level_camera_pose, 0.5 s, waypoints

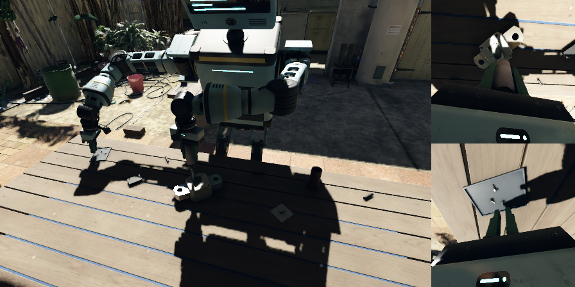R -631 654 960, -20 98 0, 5 1 -100, 12. L -114 517 695, 0 100 0, -90 0 44, 33. Base. Camera 690, -2 55 83, 100 4 0
R342663490480598500505501400012 L472629424500600500410500544033 B500500500

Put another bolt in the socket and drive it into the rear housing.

L471627424500600500410500544023 B500501500
